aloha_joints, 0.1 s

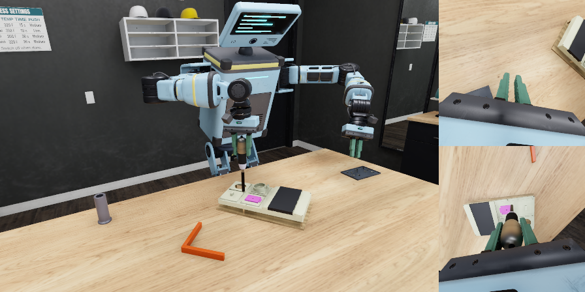R joints 111 54 -92 102 -89 89 -83, 491 -290 998, 0 1 -100, -75 -66 -1, 34. L joints 111 50 -115 97 -86 38 11, 553 222 897, 29 -40 -87, -56 -81 18, 12. Torso joints 465. Base. Camera 1203 -731 1294, -85 42 -31, 46 89 -5
[1.937, 0.878, -2.000, 1.694, -1.504, 0.662, 0.200, 0.11, 1.942, 0.934, -1.614, 1.780, -1.551, 1.548, -1.449, 0.31, 0.465, 0.000, 0.000, 0.000]

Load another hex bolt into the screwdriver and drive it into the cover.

[1.950, 0.859, -2.046, 1.661, -1.529, 0.767, 0.301, 0.11, 1.908, 0.948, -1.625, 1.772, -1.579, 1.518, -1.470, 0.00, 0.465, 0.000, 0.000, 0.000]
